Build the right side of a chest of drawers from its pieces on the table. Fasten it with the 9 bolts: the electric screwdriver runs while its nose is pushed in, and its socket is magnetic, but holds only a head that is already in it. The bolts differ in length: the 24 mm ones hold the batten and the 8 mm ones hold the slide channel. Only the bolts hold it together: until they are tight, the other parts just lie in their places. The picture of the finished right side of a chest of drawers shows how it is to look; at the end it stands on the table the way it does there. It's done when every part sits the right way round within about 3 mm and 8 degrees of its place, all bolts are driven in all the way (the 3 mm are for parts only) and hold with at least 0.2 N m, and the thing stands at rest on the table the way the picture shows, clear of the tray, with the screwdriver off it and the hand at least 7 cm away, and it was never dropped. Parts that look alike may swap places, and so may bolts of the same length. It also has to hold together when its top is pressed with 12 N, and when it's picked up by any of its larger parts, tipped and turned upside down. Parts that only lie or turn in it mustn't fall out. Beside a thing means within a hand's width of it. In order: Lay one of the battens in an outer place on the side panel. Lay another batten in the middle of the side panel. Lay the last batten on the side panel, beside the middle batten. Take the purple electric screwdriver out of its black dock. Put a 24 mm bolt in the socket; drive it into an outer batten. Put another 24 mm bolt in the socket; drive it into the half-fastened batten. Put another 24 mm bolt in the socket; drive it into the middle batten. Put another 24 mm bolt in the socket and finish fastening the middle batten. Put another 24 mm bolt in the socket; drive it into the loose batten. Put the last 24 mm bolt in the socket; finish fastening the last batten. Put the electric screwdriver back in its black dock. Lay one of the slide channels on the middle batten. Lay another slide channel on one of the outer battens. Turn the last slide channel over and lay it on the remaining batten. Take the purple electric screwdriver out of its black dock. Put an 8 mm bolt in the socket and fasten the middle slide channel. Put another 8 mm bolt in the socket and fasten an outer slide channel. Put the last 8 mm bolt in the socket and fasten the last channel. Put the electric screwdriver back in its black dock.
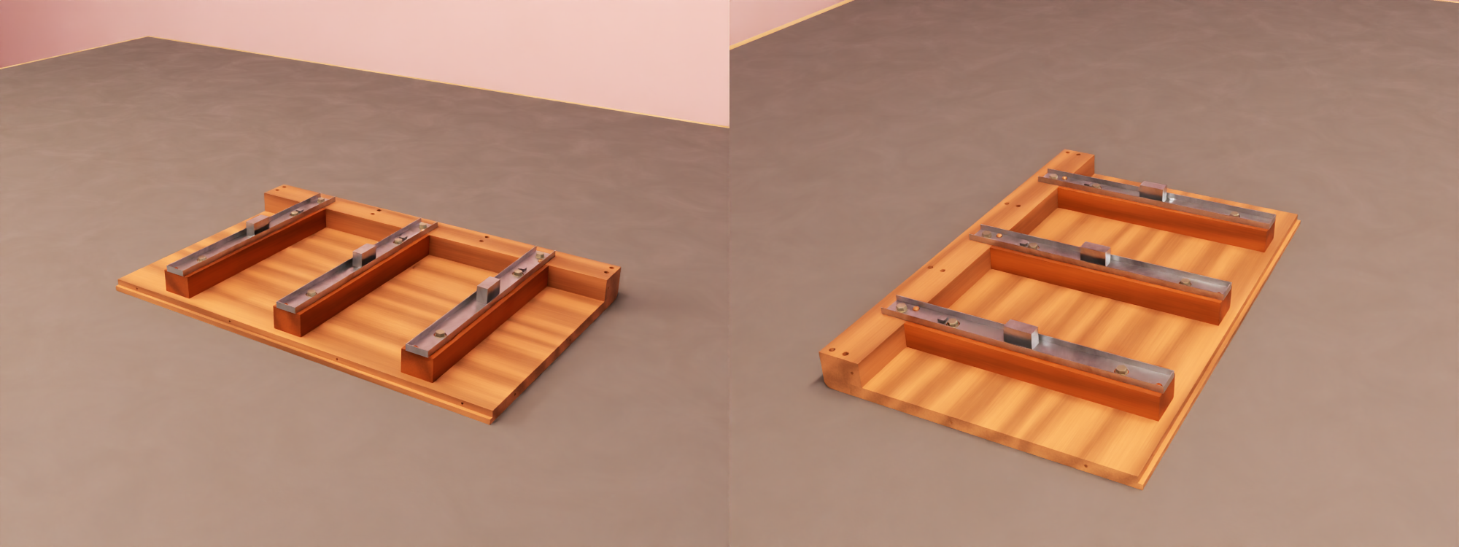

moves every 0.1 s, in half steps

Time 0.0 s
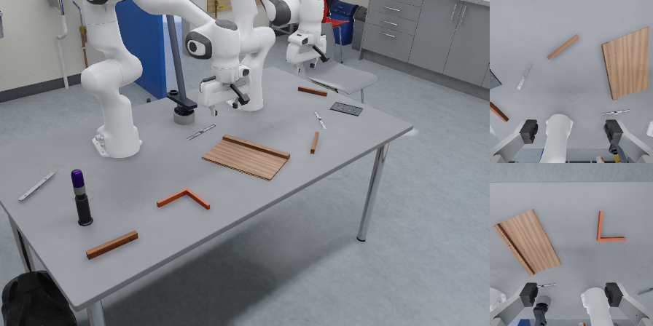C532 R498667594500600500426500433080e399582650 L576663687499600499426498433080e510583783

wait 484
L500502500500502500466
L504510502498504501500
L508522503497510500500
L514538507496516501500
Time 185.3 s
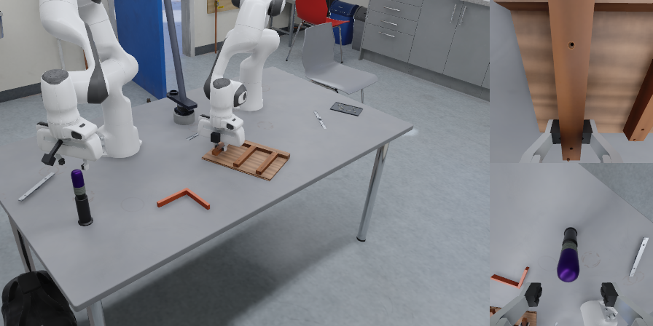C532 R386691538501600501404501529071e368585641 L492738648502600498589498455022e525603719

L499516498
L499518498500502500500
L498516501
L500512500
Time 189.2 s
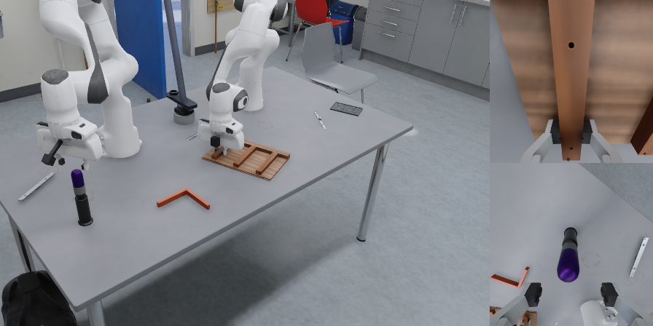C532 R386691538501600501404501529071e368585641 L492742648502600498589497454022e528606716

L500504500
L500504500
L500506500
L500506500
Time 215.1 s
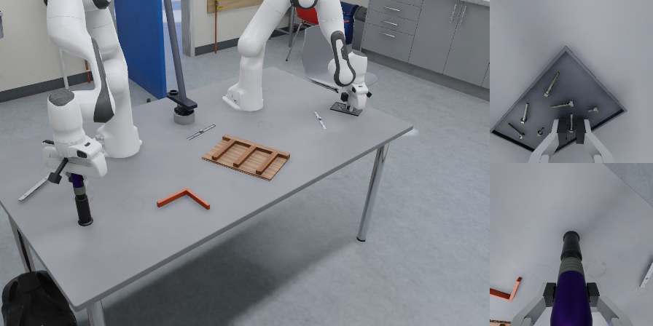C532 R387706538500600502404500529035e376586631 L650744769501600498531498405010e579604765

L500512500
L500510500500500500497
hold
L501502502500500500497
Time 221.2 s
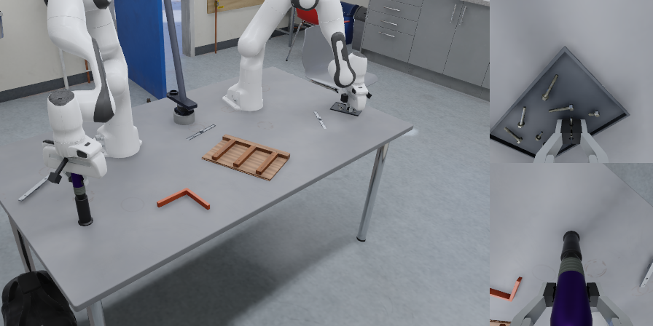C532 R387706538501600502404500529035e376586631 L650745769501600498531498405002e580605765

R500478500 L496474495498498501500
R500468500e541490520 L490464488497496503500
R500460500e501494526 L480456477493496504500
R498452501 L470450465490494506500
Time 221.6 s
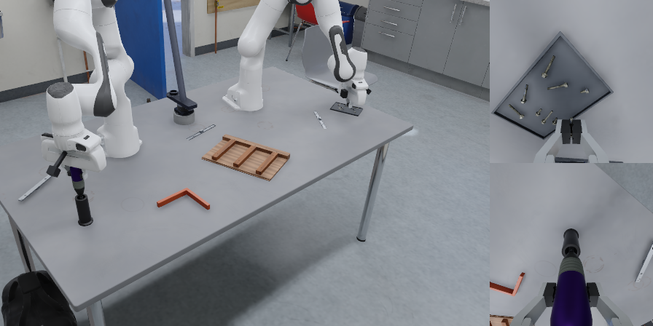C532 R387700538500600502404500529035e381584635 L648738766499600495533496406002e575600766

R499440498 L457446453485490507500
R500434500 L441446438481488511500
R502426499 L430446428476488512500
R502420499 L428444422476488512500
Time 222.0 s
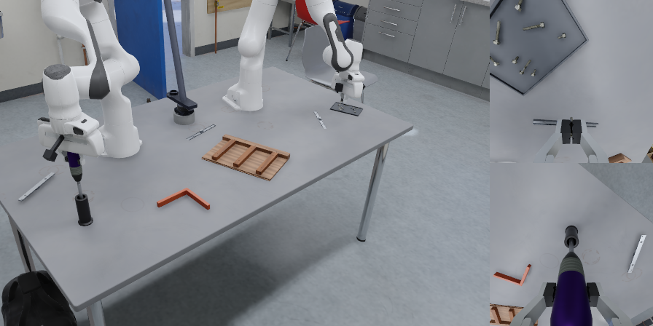C532 R388687538500600501404500529035e368585643 L637727754495598482542486410002e562592768

R507418502500496500500 L428450420476490515500
R516422510500494500500 L427456418477492517500
R531436518500488500500 L425468417477494520500
R548452528502482499500 L424474412477496520500
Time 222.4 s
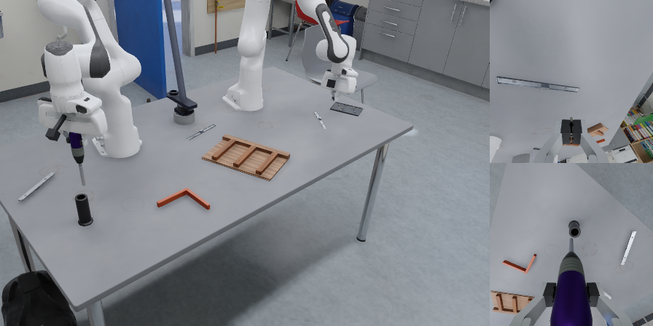C532 R392671541500600501403500523035e361586651 L620718736485592464551476417002e549586768

R568470539502474499500 L423486411480498523500
R586482550502468499500e472512516 L424492409481500524500
R595490558500464500500 L424498409481500527500
R596492560500462500500 L424498409480500525500
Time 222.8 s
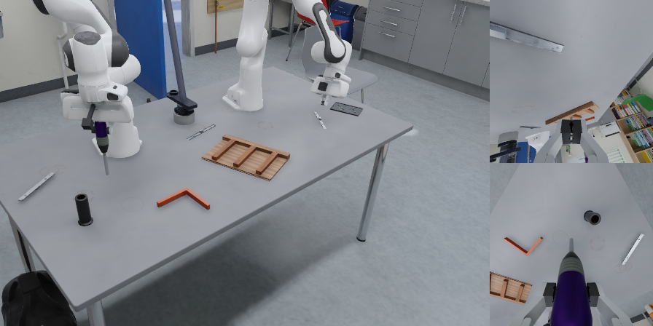C532 R410667552500600500400500500035e356588654 L604716717471583452556474421002e545585765

R593494559502464499500 L424498415483500526500
R589496558502466499500e486506493 L424498418483502526500
R589496558502464499500 L421498418484502527500
R596494560502462499500 L417500419485500529500
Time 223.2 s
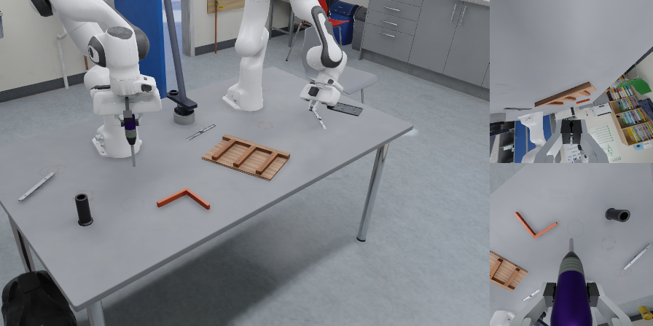C532 R426666562500600501403500477035e354589654 L590716702458572444560475424002e546586762

R601494558502462499500e507496478 L414498419484500530500
R599494557500464500500 L412498420485502532500
R595494558500464500500 L414498419485502532500
R592492558502464499500e520492475 L415500420485502534500
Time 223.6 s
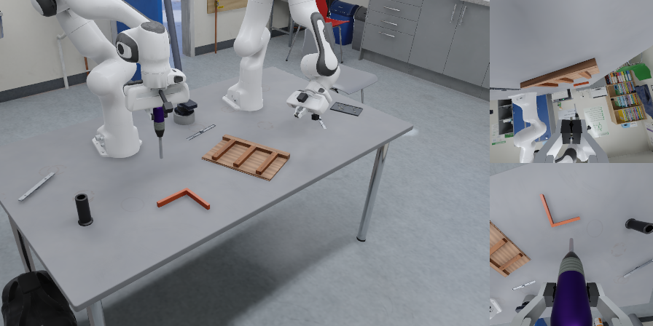C532 R448665576499600501414499449035e357588650 L570715683443553437564482426002e549588756

R589492560502464499500 L415496420485500534500
R590494568502464499500 L417492419485500534500
R587494570500464500500 L418492415485500534500
R582494567502466499500e531492478 L423494413486500536500
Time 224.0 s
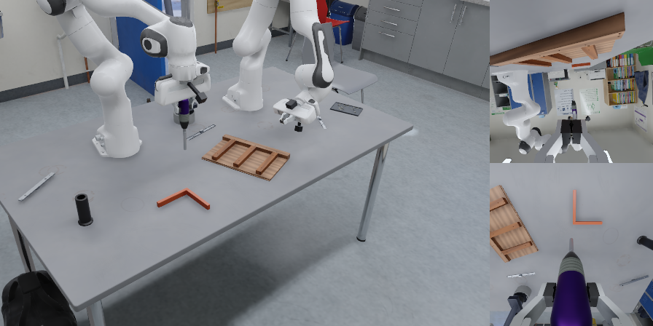C532 R466664590499600500430499428035e363586645 L553714666432531434567491427002e555593749

R580494565502466499500 L425494417488500535500
R583494571502464499500 L431494423488500532500
R587494576500462500500 L439494436490498525500
R588494575499464498500 L451496450494498518500
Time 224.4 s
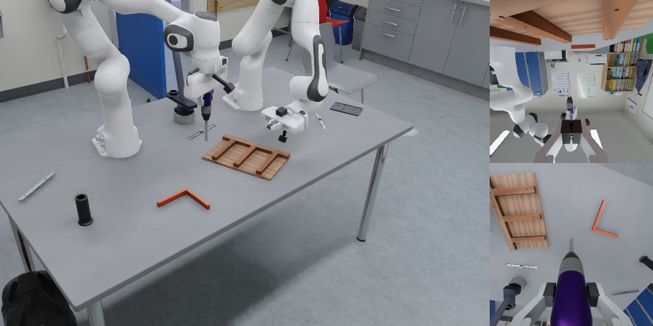C532 R484663605498600500452500412035e373584642 L539712651428512432569499427002e562600740

R586492572499464498500 L466498466496500511500
R580490568502466499500 L480502480
R580490568502466499500 L489502491
R584492567500464500500
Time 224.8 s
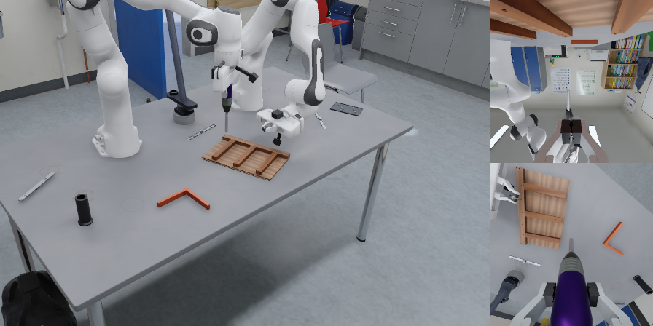C532 R501662620499600500476500403035e386582644 L535712647427508432568501427002e563603737

R587492565500464500500
R588494562500466500500
R589494560500466497500
R590494562500464497500
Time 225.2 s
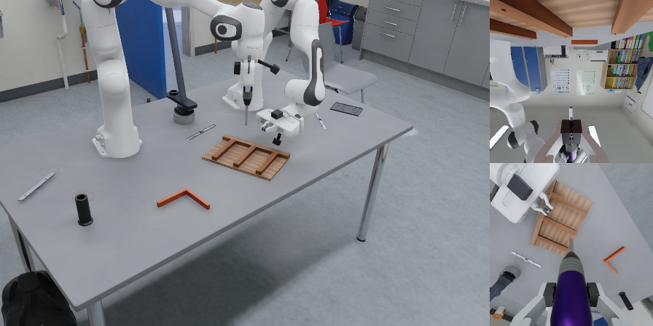C532 R517661631498600500498500400035e402582649 L535712647427508432568501427002e563603737

R586498560500466497500
R577504555500470500500
R560508546500476500500
R546508535499482498500
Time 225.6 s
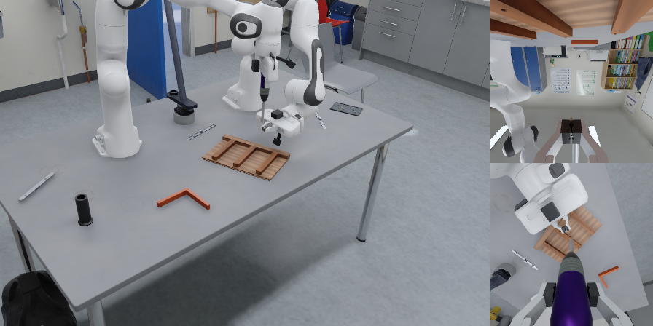C532 R533661643498600499521500402035e417586655 L535712647427508432568501427002e563603737

R527510519500490497500
R513510509
R504506502500498500500
hold
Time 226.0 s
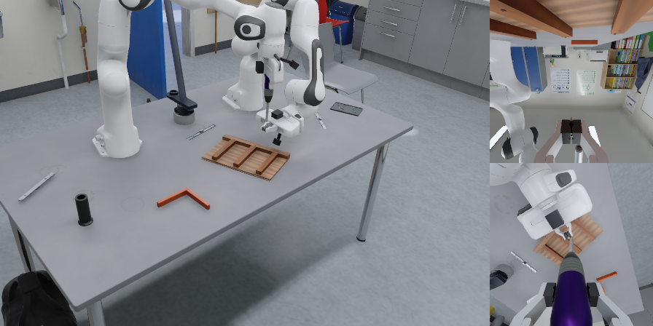C532 R537664645499600499526499404035e421587656 L535712647427508432568501427002e563603737

R500498500500500500500
hold
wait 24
R498500501
R497504503
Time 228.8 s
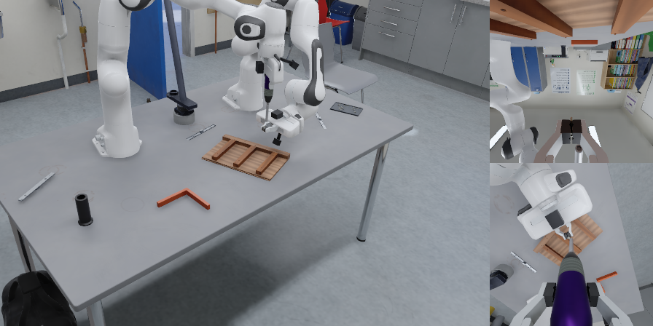C532 R537663645499600499526499403035e420587656 L535712647427508432568501427002e563603737

R494508505
R492514507
R492516507
R495516507
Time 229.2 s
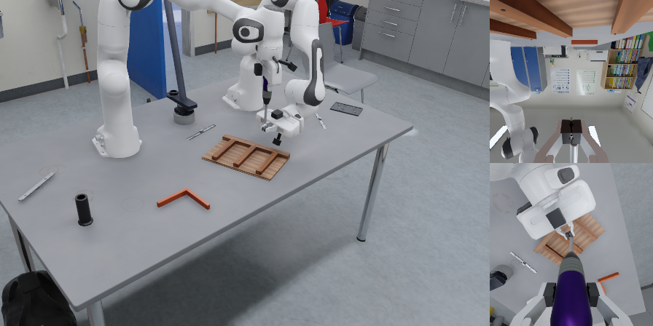C532 R535667647499600499526499403035e420587656 L535712647427508432568501427002e563603737

R495514504
R498512501
R500508500
R500504500
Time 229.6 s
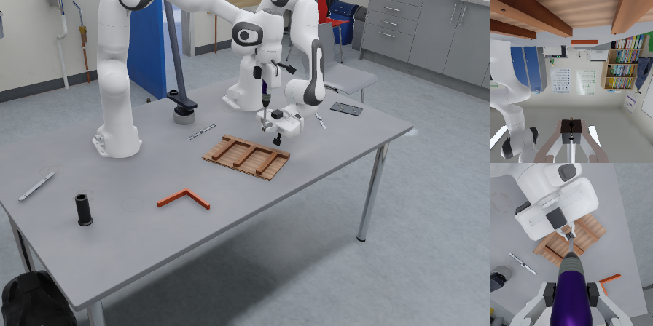C532 R535669647499600499526499403035e420587656 L535712647427508432568501427002e563603737

R500502500500506500500
R500500500500518500500 L500498500
R500500500500520500500
hold
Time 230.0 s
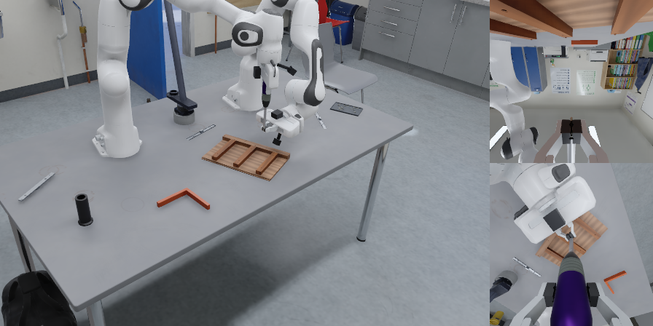C532 R535669647499600499517500401035e420587656 L535712647427508432568501427002e563603737

hold
hold
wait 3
R500500500500502500500
R500498500500506500500
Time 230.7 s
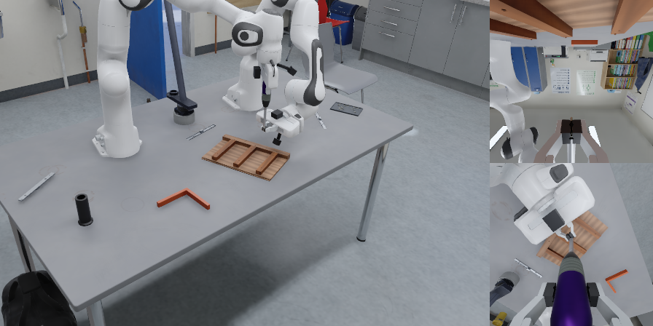C532 R535669647499600499515500401035e420587656 L535712647427508432568501427002e563603737

R500498500500510500500
R500498500500514500500
R500500500500510500500
hold
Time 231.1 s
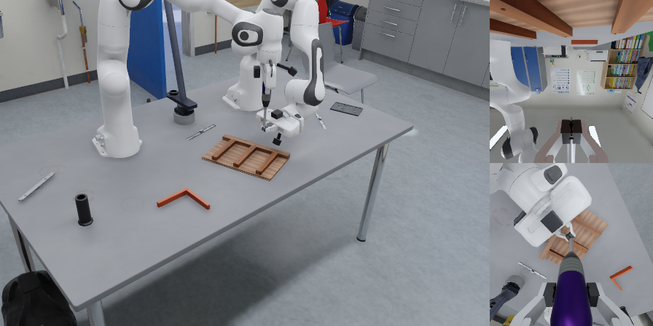C532 R535669647499600499508500400035e420587656 L535712647427508432568501427002e563603737

R500502500500508500500
R500502500500520500500
R500502500500522500500
hold
